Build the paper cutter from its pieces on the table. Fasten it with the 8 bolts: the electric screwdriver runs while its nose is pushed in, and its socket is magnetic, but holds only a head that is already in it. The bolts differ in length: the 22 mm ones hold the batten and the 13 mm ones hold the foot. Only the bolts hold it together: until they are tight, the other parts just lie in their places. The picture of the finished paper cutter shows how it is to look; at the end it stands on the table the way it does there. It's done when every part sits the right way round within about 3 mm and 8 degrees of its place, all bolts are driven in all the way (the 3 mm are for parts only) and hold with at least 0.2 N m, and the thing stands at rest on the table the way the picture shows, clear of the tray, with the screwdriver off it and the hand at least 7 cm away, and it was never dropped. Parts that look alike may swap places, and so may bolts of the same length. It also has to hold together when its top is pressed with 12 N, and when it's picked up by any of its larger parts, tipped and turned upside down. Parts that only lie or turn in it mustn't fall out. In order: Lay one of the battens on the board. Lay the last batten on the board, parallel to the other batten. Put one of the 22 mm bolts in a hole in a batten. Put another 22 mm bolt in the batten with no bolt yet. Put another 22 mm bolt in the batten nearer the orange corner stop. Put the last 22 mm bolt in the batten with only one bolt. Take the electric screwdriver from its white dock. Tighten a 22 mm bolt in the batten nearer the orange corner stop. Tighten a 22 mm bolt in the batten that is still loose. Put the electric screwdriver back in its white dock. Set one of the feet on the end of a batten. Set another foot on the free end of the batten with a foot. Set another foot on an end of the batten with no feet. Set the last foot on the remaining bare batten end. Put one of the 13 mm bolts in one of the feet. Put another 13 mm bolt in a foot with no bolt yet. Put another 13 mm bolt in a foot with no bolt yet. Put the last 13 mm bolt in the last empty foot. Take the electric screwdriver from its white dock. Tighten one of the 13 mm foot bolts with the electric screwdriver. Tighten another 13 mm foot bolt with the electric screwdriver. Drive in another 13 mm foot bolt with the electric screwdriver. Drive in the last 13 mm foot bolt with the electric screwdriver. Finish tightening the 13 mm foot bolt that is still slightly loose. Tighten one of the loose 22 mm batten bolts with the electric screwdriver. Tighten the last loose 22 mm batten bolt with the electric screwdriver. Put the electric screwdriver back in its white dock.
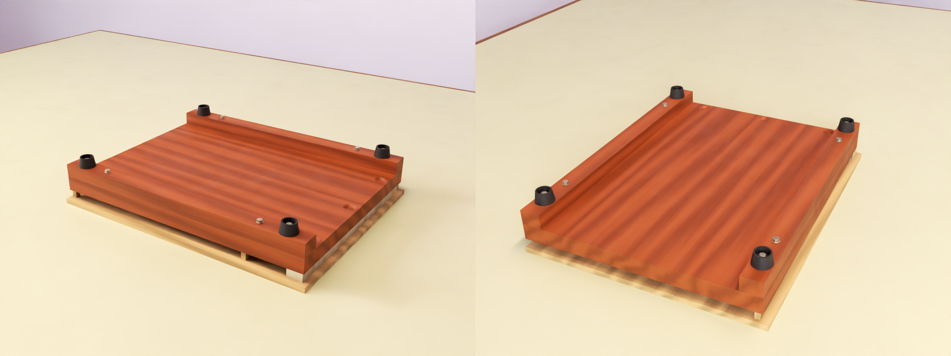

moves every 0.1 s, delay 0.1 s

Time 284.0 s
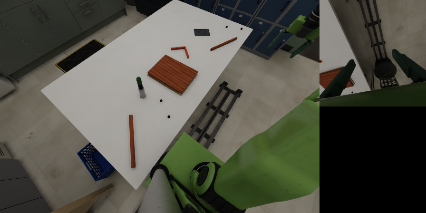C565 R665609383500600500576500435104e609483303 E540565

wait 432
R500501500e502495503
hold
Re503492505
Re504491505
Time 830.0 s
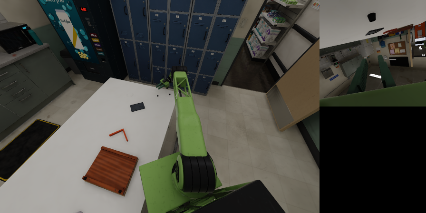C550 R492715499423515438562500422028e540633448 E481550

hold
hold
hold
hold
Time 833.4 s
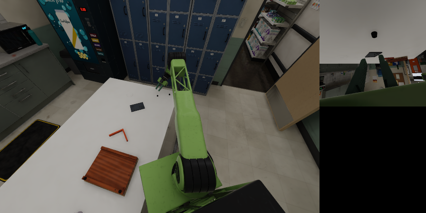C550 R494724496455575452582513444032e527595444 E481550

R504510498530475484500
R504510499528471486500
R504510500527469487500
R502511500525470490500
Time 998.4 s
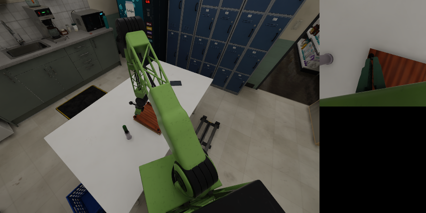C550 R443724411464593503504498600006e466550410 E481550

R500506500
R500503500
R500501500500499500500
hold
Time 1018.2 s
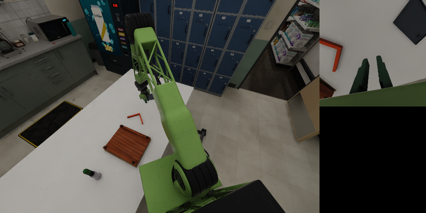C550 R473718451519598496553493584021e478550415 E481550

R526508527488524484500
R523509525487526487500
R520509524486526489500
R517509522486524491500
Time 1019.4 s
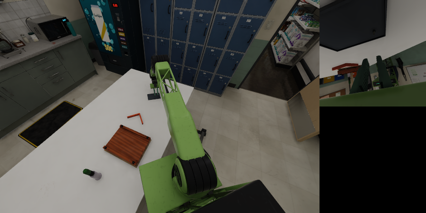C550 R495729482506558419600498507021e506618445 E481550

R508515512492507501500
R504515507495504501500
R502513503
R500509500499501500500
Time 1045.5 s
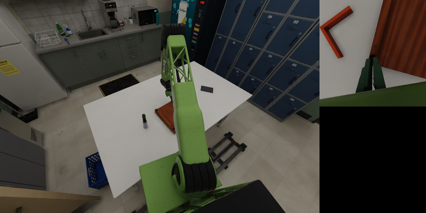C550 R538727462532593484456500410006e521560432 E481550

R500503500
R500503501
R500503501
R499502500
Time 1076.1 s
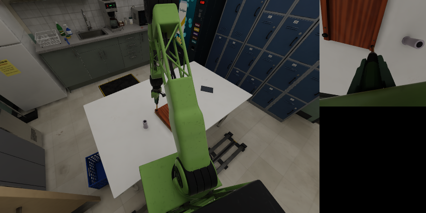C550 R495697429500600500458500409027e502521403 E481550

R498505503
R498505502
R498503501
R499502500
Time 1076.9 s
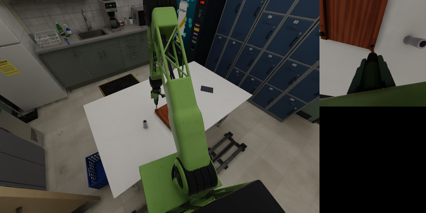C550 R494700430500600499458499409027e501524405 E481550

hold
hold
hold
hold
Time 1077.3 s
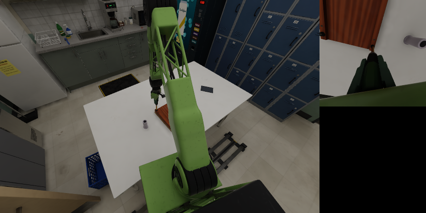C550 R494700430500600500458500409027e501524405 E481550

hold
hold
hold
R501500501
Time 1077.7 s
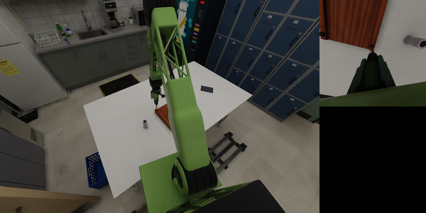C550 R494700430500600500458500409027e501524405 E481550

hold
R501501501
R501502501
R500503500
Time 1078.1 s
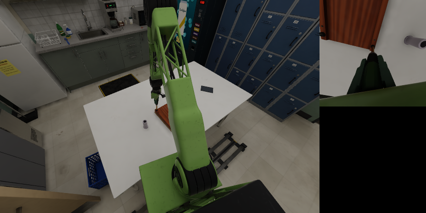C550 R494700431500600499458499409027e501524405 E481550

R500505500
R500505500
R500505500
hold
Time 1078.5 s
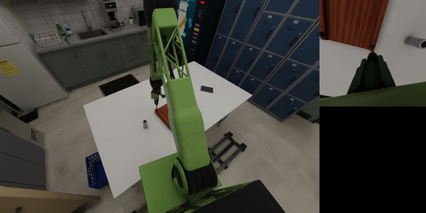C550 R494701431500600499458499409027e501525406 E481550

hold
R500504500
hold
hold
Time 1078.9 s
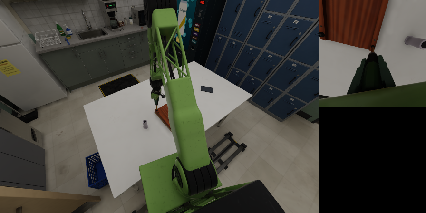C550 R494701431500600499458499409027e501525406 E481550

hold
hold
hold
hold
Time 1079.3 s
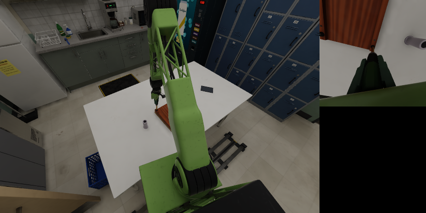C550 R494701431500600499458499409027e501525406 E481550

R500504500
hold
R499504500
hold
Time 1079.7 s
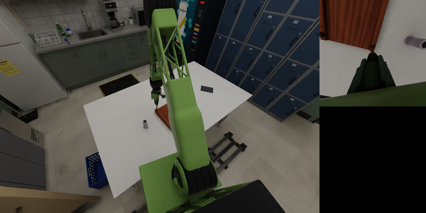C550 R494701431500600499458500409027e501525406 E481550

hold
hold
hold
hold
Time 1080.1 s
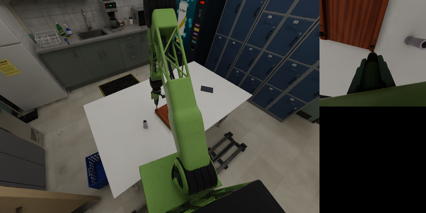C550 R494701431500600500458500409027e501525406 E481550

hold
R499504500
hold
R500504500
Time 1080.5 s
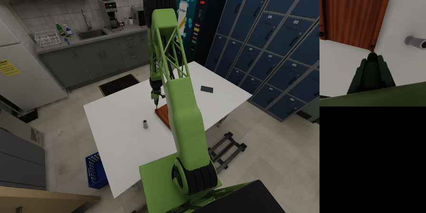C550 R494701431500600499458499409027e501525406 E481550

hold
hold
R500504499
hold
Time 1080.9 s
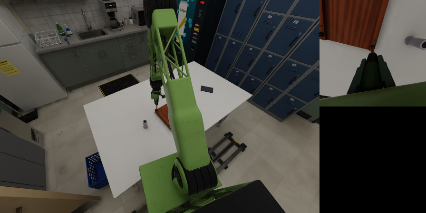C550 R494702431500600500458500409027e501526406 E481550

hold
R500503500
hold
hold
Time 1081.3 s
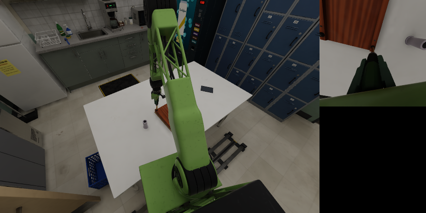C550 R494702431500600500458500409027e501526407 E481550

hold
hold
R499504500
hold
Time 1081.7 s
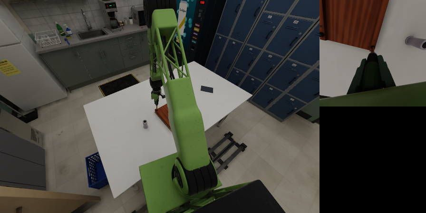C550 R495702431500600500458500409027e501526407 E481550

R500504499500500500500
R500503499
hold
R499503500
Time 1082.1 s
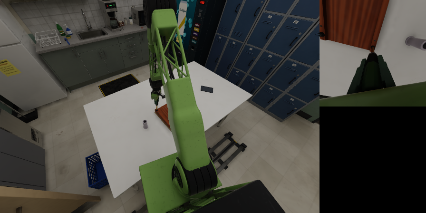C550 R495702431501600500458500409027e501526407 E481550

R498503500
hold
R499503500
hold
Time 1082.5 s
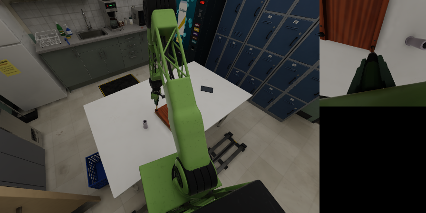C550 R494702431501600500458500409027e500526407 E481550

hold
hold
hold
hold
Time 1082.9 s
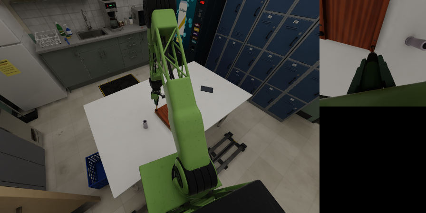C550 R494702431501600500459500409027e501526407 E481550

hold
hold
hold
hold
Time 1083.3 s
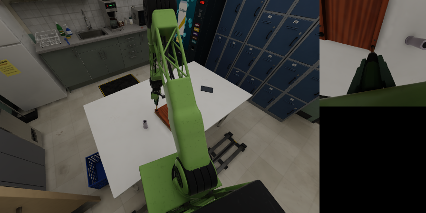C550 R494702431500600500458500409027e501526407 E481550

hold
hold
hold
hold
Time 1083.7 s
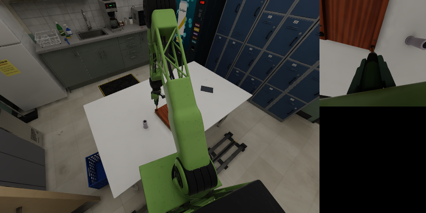C550 R494702431500600500458500409027e501526407 E481550

hold
hold
hold
R500501500
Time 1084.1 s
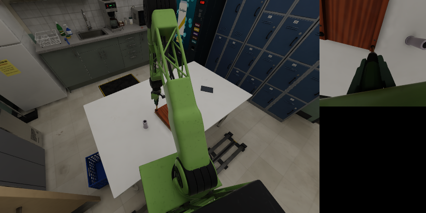C550 R494702431500600500458500409027e501526407 E481550

R499499500
R499497499
R499494499
R500487499
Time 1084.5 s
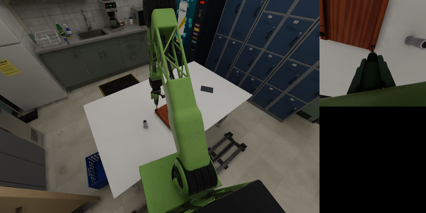C550 R494701430501600500458500409027e501525405 E481550

R500481499
R500480500
R500483500
R500489500
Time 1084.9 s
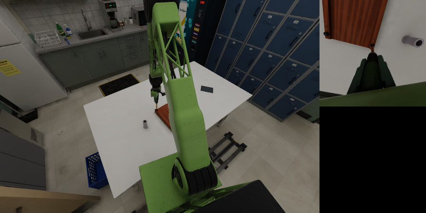C550 R494692430500600500458500409027e502518400 E481550

hold
hold
hold
hold
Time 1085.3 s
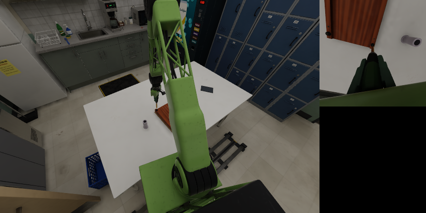C550 R494692430500600500458500409027e502517400 E481550

hold
hold
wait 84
R503498502
R509495506500501500500
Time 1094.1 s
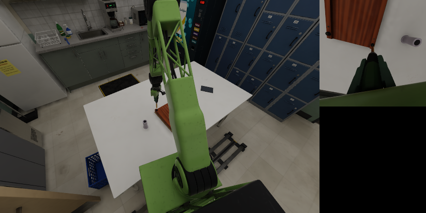C550 R495692431500600500458500409027e503517400 E481550

R518491512501502500500
R527488520501502500500
R533489525501502500500
R537493528501503500500
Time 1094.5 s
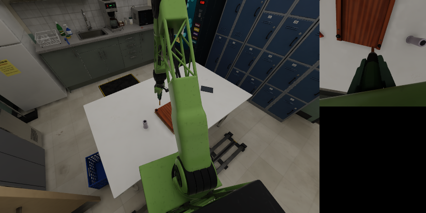C550 R506688439500600501455501411027e513515400 E481550

R539496529501503500500
R541499529500502500500
R542502530500502500500
R541505530500502500500
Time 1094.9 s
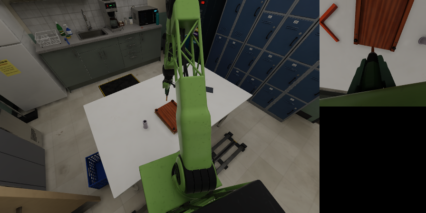C550 R524687452500600501452501412027e527518405 E481550

R538509526499502500500
R532512520
R523514512
R513513505500500499500
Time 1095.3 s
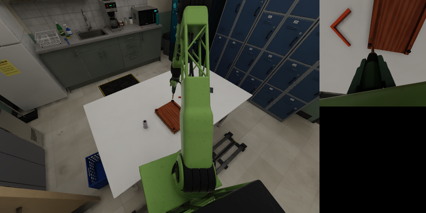C550 R538693460499600500450499413027e538525410 E481550

R506509501
R501505499
hold
hold
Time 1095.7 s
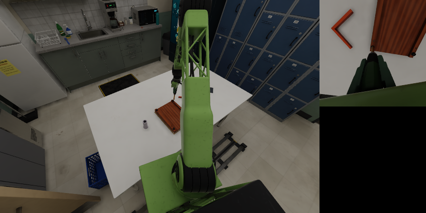C550 R540695461500600500450500413027e539527412 E481550

hold
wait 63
R500501500
R499502502
R498504503
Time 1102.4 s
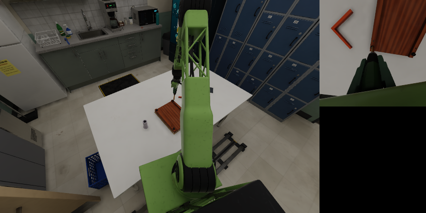C550 R539696461500600499450500413027e538528413 E481550

R498505503
R498505503
R499504502
R499503501
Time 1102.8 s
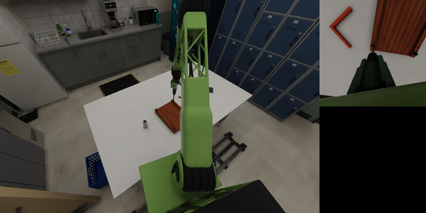C550 R539699462500600499450500413027e538530414 E481550

R500502501
R500502501
R500502500
hold
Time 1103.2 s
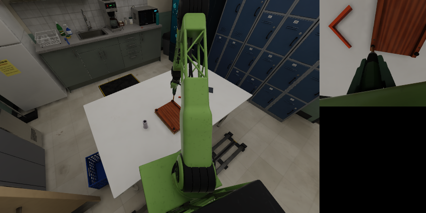C550 R538700462500600499450500413027e538531415 E481550

R500501500
hold
hold
hold
